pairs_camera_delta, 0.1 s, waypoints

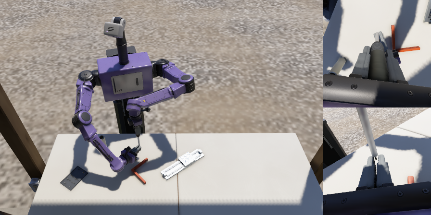R -151 267 1749, 54 -35 76, 82 39 -41, 8. L -149 141 1641, 2 72 70, 42 63 -66, 29. Base. Camera 1486, -2 -72 -70

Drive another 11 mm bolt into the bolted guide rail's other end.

R: position x=+0 y=+0 z=+0 rotation rx=-0.2 ry=+0.0 rz=-0.2 grip=+6 | L: position x=+1 y=+0 z=-1 rotation rx=-0.1 ry=-0.7 rz=-0.6 grip=-29 | base forward=+0 left=+0 turn_left=+0.1
